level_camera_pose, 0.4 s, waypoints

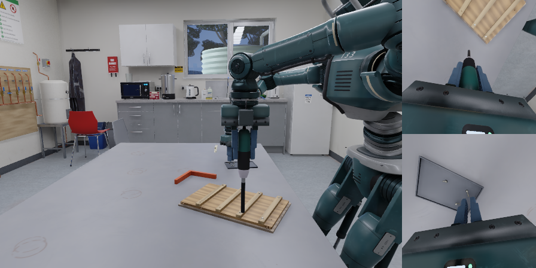R 143 362 1234, 0 100 0, -73 0 -69, 8. L 104 171 622, 0 100 0, 100 0 -8, 30. Base. Camera 404, 0 19 98, 100 1 0
R536591558500600500427500431008 L526543405500600500600500492030 B500500500

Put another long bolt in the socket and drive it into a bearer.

R536593558500600500427500431009 L526543405500600500600500492000
